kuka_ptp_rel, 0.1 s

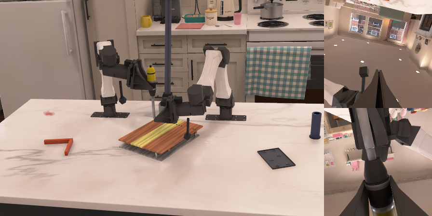R joints 23 27 60 27 25 -23, 478 32 1068, 1 98 -17, -100 1 -1, 32. L joints 12 23 104 -19 13 -17, 479 48 927, 1 -100 -7, 100 1 -1, 1. Camera 2036 417 1634, -90 -20 -38, -19 98 -6

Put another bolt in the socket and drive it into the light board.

R: PTP_REL {A1 0.00, A2 -0.02, A3 0.10, A4 -0.11, A5 0.00, A6 0.00}
R: GRIP(27.3)
L: GRIP(16.5)
